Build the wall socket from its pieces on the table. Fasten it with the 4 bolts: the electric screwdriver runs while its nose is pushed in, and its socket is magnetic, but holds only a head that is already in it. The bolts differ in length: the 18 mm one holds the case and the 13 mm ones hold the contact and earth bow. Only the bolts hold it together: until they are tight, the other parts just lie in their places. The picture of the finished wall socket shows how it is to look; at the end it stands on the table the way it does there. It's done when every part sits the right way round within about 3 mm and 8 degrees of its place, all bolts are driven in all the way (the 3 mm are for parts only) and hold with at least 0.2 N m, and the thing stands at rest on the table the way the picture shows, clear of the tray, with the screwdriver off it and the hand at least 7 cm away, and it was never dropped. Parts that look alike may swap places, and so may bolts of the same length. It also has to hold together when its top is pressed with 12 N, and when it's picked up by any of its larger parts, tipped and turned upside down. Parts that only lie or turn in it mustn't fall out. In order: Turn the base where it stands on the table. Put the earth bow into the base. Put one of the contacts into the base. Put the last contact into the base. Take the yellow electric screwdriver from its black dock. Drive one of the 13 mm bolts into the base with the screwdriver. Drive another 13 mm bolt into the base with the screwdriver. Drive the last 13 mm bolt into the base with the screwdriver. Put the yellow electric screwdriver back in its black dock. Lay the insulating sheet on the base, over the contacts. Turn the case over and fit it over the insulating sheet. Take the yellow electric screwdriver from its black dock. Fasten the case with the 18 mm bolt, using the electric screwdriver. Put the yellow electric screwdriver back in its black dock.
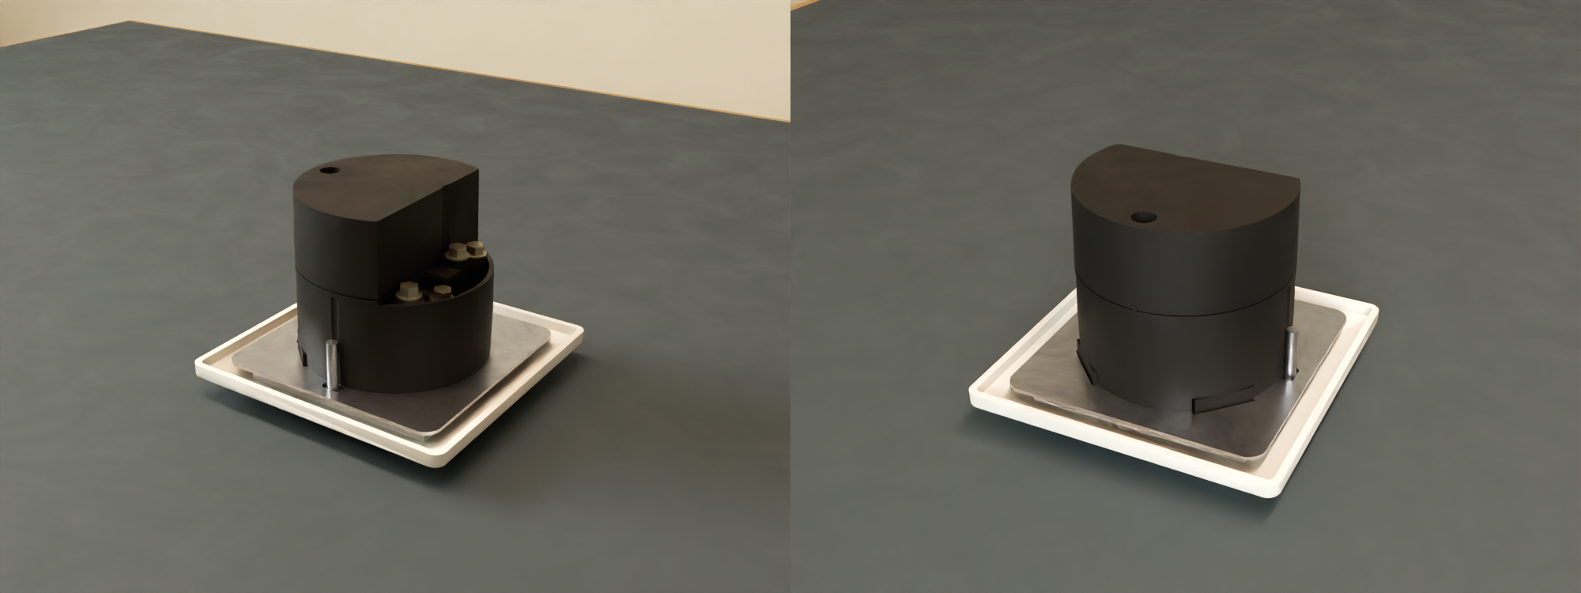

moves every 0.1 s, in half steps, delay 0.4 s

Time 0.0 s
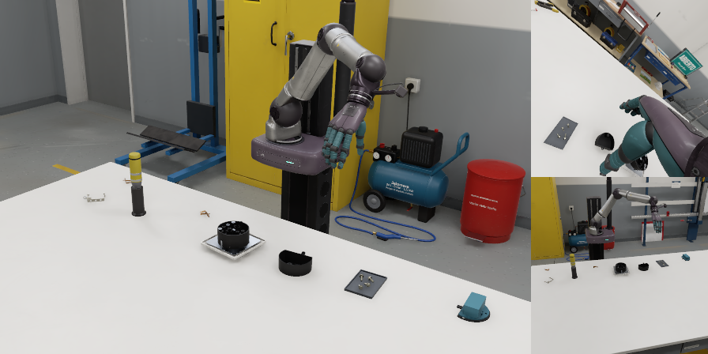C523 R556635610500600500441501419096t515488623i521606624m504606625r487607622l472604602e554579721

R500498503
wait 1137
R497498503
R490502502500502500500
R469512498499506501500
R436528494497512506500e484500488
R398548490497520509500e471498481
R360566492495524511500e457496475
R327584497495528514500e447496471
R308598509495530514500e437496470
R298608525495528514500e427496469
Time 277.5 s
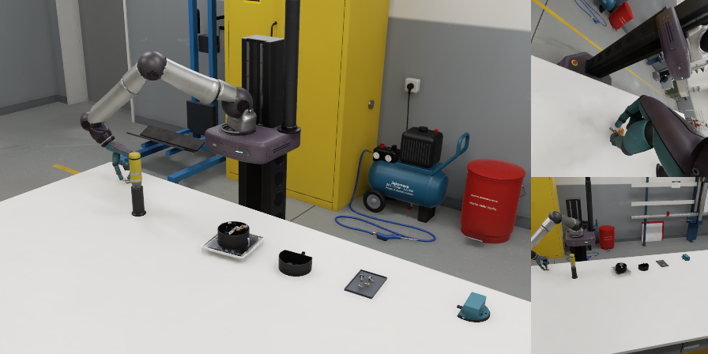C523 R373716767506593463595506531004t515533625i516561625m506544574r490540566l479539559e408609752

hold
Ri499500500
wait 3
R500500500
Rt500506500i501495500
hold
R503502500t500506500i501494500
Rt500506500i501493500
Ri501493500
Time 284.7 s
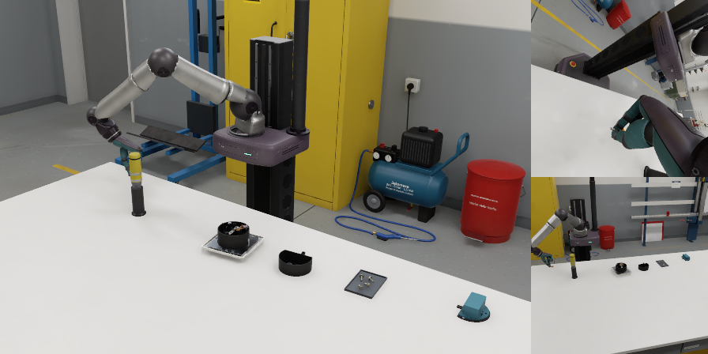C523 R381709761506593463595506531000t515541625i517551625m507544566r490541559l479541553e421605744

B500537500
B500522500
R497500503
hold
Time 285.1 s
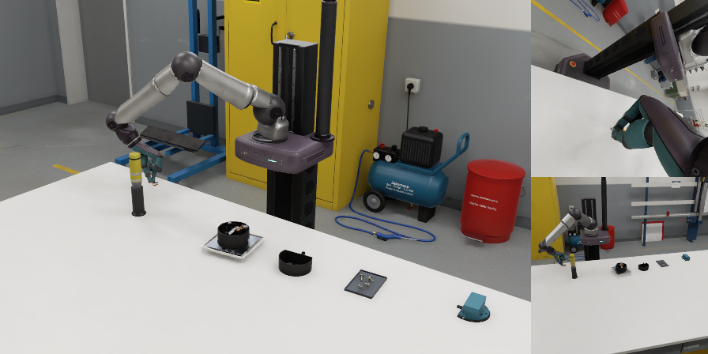C523 R404709744506593463595506531000t515541625i517551625m507544566r490541559l479541553e441605729

hold
hold
hold
hold
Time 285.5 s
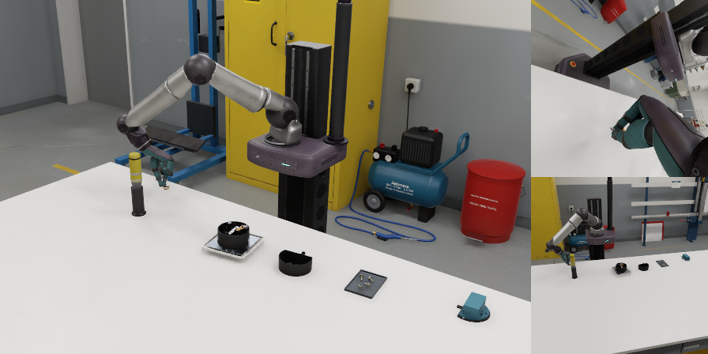C523 R413709737506593463595506531000t515541625i517551625m507544566r490541559l479541553e450605722

hold
hold
hold
hold
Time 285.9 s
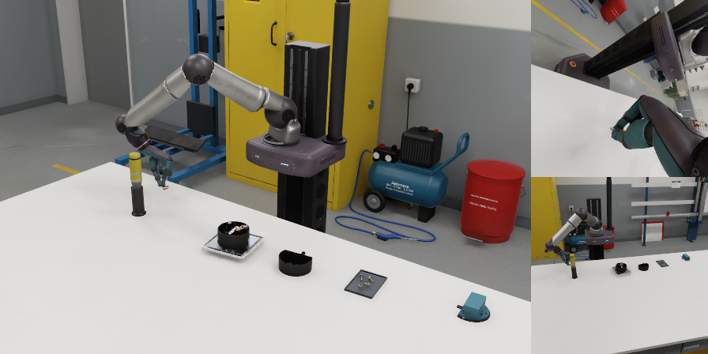C523 R412709738506593463595506531000t515541625i517551625m507544566r490541559l479541553e450605723

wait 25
R503496497499496501500
R504492493496492502500
R505484486492482503500
R507478479489474503500
R508472472485466505500
R510468466483460506500
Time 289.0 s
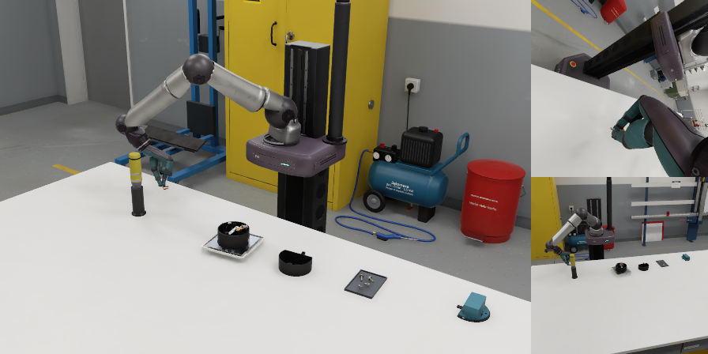C523 R412709738506593463595506531000t515541625i517552626m507544566r490541559l479541553e450605723

R513466463480456506500
R515468461482454505500
R515470461482454505500
R516472463482454505500
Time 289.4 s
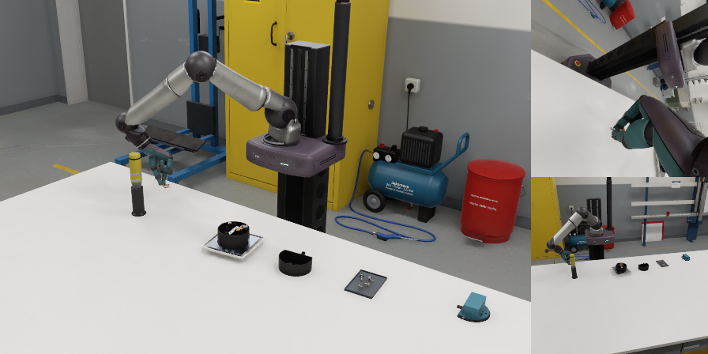C523 R413706734509591459590510542000t515541625i517552626m507544566r490541559l479541553e452602722

R516474463480454503500
R517476464480452503500
R517476464482452502500
R519476466482452502500
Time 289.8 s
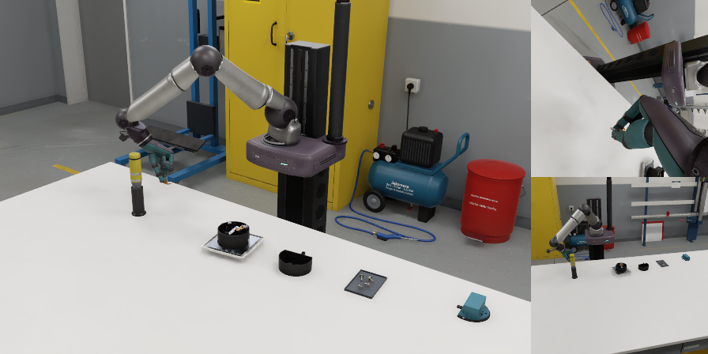C523 R415701728518586453577518562000t515541625i517552626m507544566r490541559l479541553e456597721

R519476466482454502500
R520476467482454502500
R520476467482454502500
R522478468482452502500
